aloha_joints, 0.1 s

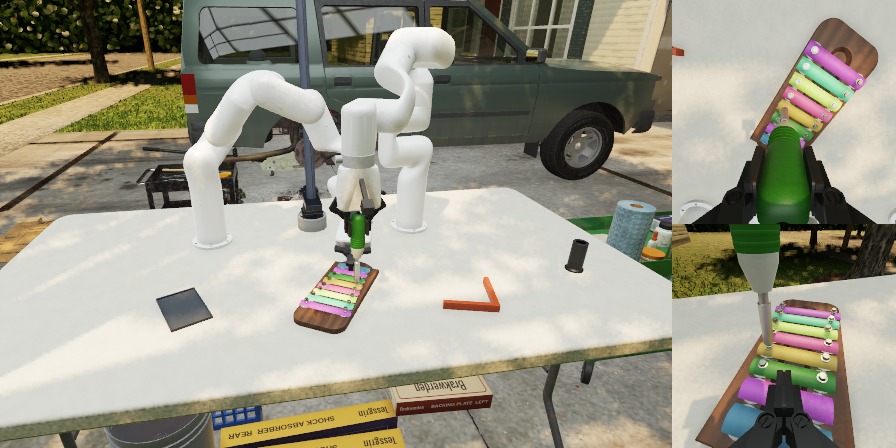R joints 82 37 -2 119 -75 74 155, 342 67 805, 90 -27 -33, -29 -96 0, 0. L joints -7 -1 44 125 0 56 36, 425 63 950, 1 1 -100, 0 -100 -1, 35. Camera 1308 -144 1360, -90 16 -41, 17 99 0
[-0.126, -0.022, 0.762, 2.175, -0.002, 0.978, 0.637, 0.40, 1.434, 0.642, -0.032, 2.070, -1.303, 1.295, 2.700, 0.00]

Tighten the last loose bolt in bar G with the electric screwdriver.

[-0.126, -0.019, 0.762, 2.178, -0.005, 0.973, 0.638, 0.00, 1.430, 0.648, -0.031, 2.072, -1.305, 1.283, 2.701, 0.00]
